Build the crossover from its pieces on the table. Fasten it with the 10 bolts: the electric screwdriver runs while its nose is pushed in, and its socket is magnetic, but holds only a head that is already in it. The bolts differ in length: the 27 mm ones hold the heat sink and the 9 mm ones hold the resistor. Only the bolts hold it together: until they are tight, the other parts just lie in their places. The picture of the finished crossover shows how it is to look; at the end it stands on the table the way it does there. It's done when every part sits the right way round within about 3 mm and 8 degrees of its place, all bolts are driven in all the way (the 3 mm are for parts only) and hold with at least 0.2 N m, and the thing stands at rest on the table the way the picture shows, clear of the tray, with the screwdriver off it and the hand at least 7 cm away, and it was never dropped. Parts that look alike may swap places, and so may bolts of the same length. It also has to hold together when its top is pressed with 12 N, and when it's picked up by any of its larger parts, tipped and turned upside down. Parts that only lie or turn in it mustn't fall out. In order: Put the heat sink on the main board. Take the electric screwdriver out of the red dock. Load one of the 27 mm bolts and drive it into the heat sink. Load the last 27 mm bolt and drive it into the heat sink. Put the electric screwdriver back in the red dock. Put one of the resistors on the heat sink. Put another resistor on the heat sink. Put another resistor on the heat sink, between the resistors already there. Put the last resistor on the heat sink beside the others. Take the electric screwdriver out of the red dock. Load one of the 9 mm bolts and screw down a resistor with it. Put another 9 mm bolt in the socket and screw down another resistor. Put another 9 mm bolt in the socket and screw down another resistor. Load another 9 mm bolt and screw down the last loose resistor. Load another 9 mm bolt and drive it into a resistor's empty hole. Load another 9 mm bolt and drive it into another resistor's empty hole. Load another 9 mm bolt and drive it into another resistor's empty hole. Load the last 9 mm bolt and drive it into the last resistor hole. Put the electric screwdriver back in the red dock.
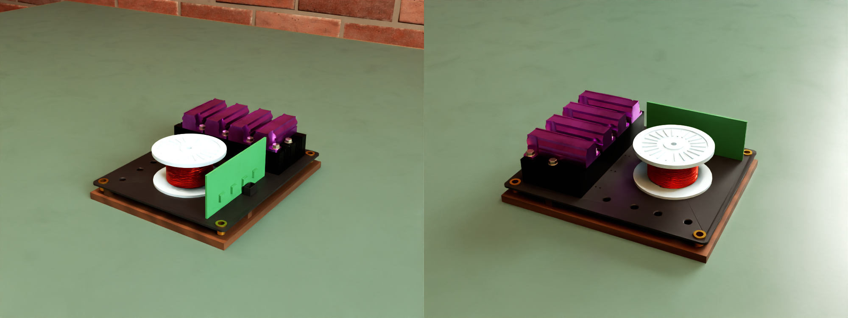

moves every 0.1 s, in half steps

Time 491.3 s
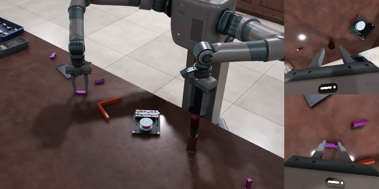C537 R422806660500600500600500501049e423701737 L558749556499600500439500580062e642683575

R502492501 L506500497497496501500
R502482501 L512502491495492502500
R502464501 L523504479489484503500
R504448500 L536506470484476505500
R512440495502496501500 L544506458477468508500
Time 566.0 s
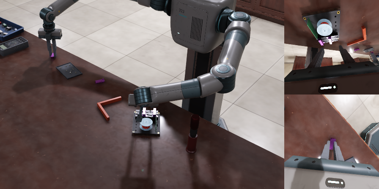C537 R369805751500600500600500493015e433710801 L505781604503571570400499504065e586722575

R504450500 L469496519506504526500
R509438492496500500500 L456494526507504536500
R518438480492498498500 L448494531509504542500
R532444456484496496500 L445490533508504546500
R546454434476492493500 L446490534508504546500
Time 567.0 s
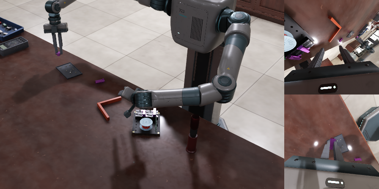C537 R385789727508595470600492503015e437711809 L483778616469554578419442508065e588737578

R579480388454488488500 L447488532510504547500
R580480391454488488500 L448488531508504546500
R580478391455488491500 L448486531507504548500
R581478389455490491500 L447486530507504548500
R582478388455490491500e489498482 L447486530509504549500
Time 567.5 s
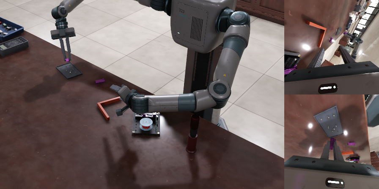C537 R402785704519580443598488516015e438712810 L471776622457536583444418507065e584749583

R583476389454488488500 L448486531510504547500
R582476390456488489500 L450486532510504547500
R581478392456488489500 L450486532510504547500
R581478392455490491500e474510453 L452486533508504546500
R581476392455488491500 L456484530508504543500e442536550
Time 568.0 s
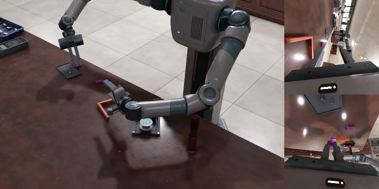C537 R419780680531556423595487529015e434713804 L460774629451514586476403502065e575759593

R580474394455490491500e472522440 L461486524506504538500
R581474397456488489500 L471492518507502529500e453520538
R583474398456490489500e471544429 L480492512504502521500
R582478399455490491500 L491496508
R579474397455490491500 L498494503502500505500
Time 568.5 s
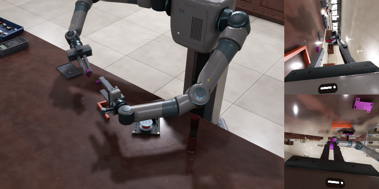C537 R436775658541526413591491540015e428720791 L453772633452500588496400498065e566763600

R572476405459490491500
R563476416464490491500
R550480439472494493500e493554439
R534486460480496495500
R521490480
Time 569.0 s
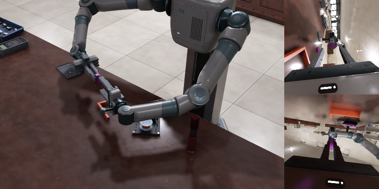C537 R448771641548501412588496548015e426733777 L453772633452500588497400498065e566763600

hold
hold
hold
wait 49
L501496503
L499496506
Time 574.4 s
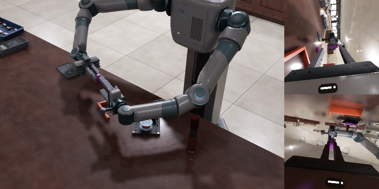C537 R449771640548500412588497548015e426734776 L453772633452500588497400498065e566763600

L497494510
L494494515
L491492520
L488490525
L489490528497500501500
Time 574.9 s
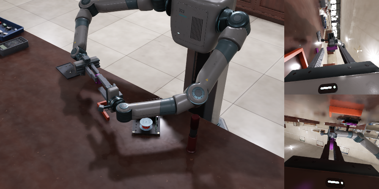C537 R449771640548500412588497548015e426734776 L450771637452500588497400498065e565763601

L489492528
L488496525
L491498520
L497498514
L501498507
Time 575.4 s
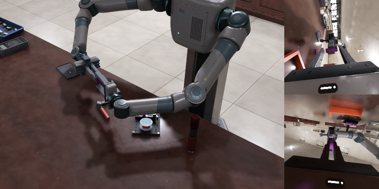C537 R449771640548500412588497548015e426734776 L448771641452501588497400499065e563764603

hold
hold
L503498502500500500478
hold
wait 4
L503498499502500501490
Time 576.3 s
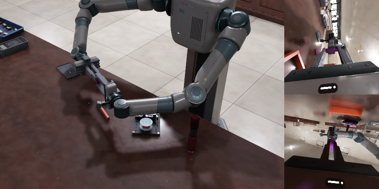C537 R449771640548500412588497548015e426734776 L448771641452501588497400499050e563764603

hold
hold
L504496500500500500500
hold
hold
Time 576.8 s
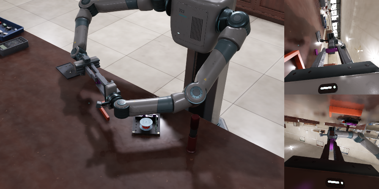C537 R449771640548500412588497548015e426734776 L448771641452501588497400499050e563764603

hold
L502498501
hold
hold
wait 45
R503498499499500502515
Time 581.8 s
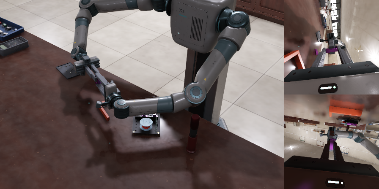C537 R449771640548500412588497548015e426734776 L448771641452501588497400499050e563764603

R503498499499500502508
hold
R502498501500500500500
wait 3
R502498505
R497498514 L504496500
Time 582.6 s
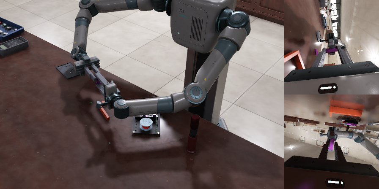C537 R449771640548500412588497548023e426734776 L448771641452500588497400499050e563764603

R490498526 L508498498496500500500
R483498539499498502500 L516500495492502498500
R481502549502496505500 L527504492483504497500
R485504551505492512500 L539508488475508495500
R491508548507486520500 L552510481467510493500
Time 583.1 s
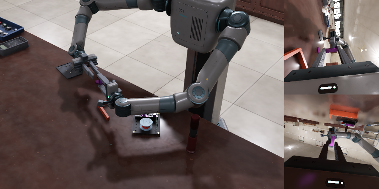C537 R446771648550502413587499550023e427731782 L451772640454508588495400507050e566762599

R501510539509480528511 L562512475461512492500
R505514532511476534500 L566514473457514492500
R508516530513474537500 L566516473455514491500
R509520528515472538500 L566516473455514491500
R509520528515472538500 L567514471456514489500
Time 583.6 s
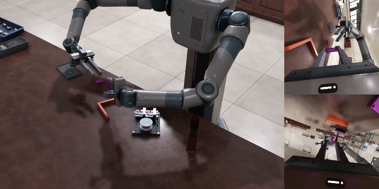C537 R446775656561521423576514564034e426724782 L464775635463538585491408538050e574750588

R511520529515472538500e489462478 L566514468456514489500
R510520531513472537500 L566514468456514489500
R510518531512472539500 L566514468455514491500
R508516530514472540500 L566514468455514491500
R506516531514472540500 L567512467455514491500
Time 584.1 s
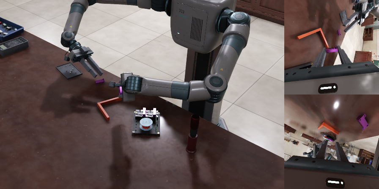C537 R447779662565546440555526579034e424717780 L478779628474567570490426567050e580737580

R506516531515472538500 L567512467456514489500
R504518530515472538500 L566512464456512489500
R504516530515474538500 L565512466456512489500
R502516529512474539500e495464476 L565512466455514491500
R501514531512472539500 L565510466457514492500
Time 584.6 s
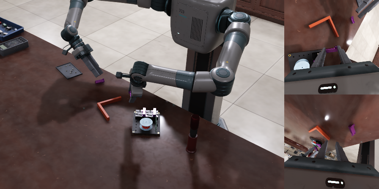C537 R448784668559569458530529591034e424710777 L491782621486588546492453588050e585725576

R501514531512472539500 L566508464455514491500
R498514531515472538500 L565506463456512489500
R499514530515474538500 L565506463456512489500
R498514529515474538500 L563506462458512490500
R499514530514472540500 L558512466461512492500
